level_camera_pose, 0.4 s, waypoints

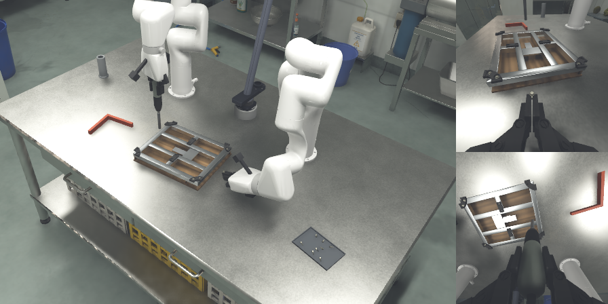R -227 945 1435, 0 100 0, -72 0 69, 31. L 44 1175 1210, -66 40 63, 69 0 72, 2. Camera 1989, 2 66 75, 100 -3 0
R443736609500600500428500569031 L511794553434540563569500572002

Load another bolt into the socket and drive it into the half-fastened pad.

R455733599500600500428500569000 L511792553431531566569500572000
